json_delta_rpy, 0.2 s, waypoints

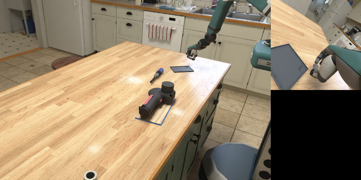R 562 -199 55, 8 6 -100, 86 -51 3, 0, tips 18 36 103, 20 53 103, 6 43 71. Base. Camera 78 1395 653, 45 -76 -47, -85 -52 4

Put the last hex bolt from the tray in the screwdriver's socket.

{"arm": {"position": {"x": -0.9, "y": -2.9, "z": -1.9}, "rotation": {"roll": -0.2, "pitch": 0.0, "yaw": 0.1}, "grip": 0.08, "thumb": {"thumb_x": -0.1, "thumb_y": -5.2, "thumb_z": 3.7}, "index": {"index_x": -1.9, "index_y": 9.2, "index_z": 4.5}, "middle": {"middle_x": 0.0, "middle_y": 0.1, "middle_z": 1.8}}}
